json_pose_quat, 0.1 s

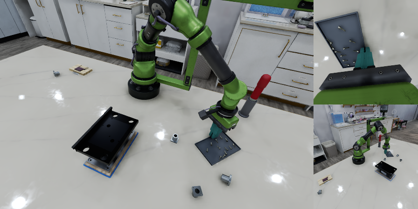R 156 389 16, -1 1 -100, -64 -76 -1, 3. Camera 607 294 500, -70 -25 -67, -38 92 6
{"arm": {"position": [0.156, 0.389, 0.016], "rotation": [0.005, -0.939, 0.343, 0.005], "gripper": 0.003}}

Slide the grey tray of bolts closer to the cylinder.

{"arm": {"position": [0.158, 0.378, 0.017], "rotation": [-0.004, -0.932, 0.363, 0.000]}}
